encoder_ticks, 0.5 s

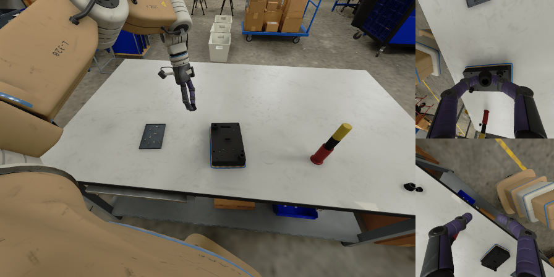R joints 137 37 -123 111 -74 31 6, 370 -292 278, 0 0 -100, -88 47 -1, 46, tips 0 -32 146, 0 31 147. L joints 111 24 -143 51 -60 58 -36, 490 341 187, -11 -27 -96, 91 36 -20, 19, tips 0 19 145, 0 -17 146. Torso joints 488. Base. Head 30 50. Camera 90 39 592, 55 32 -77, 50 -87 0
3604,2465,646,3308,1204,2403,2118,46,0,-32,146,0,31,147,3314,2317,419,2629,1365,2711,1638,19,0,19,145,0,-17,146,488,0,0,2048,2390,2617

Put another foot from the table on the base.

3609,2464,647,3306,1200,2408,2116,46,0,-32,146,0,32,147,3273,2330,527,2657,1286,2433,1620,5,0,11,142,0,-5,142,485,0,0,2048,2390,2617
